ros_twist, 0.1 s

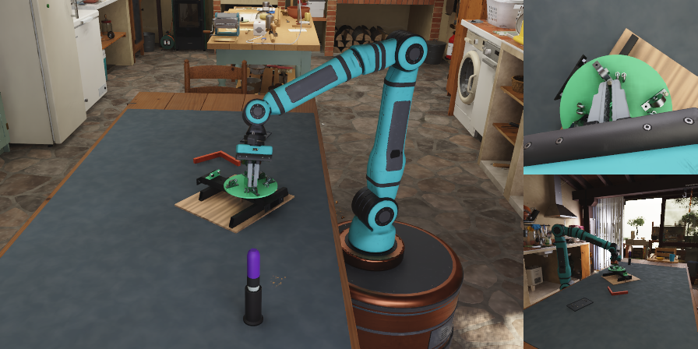R 505 290 106, 1 45 -89, 98 18 11, 6. Base. Camera 379 1782 846, 6 -90 -43, -100 -7 1

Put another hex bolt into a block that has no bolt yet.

twist: {linear: {x: 0.003, y: 0.001, z: -0.012}, angular: {x: 0.00, y: 0.00, z: 0.00}}
gripper: {position: 0.000}
cmd_vel: {linear: {x: 0.000, y: 0.000}, angular: {z: 0.00}}
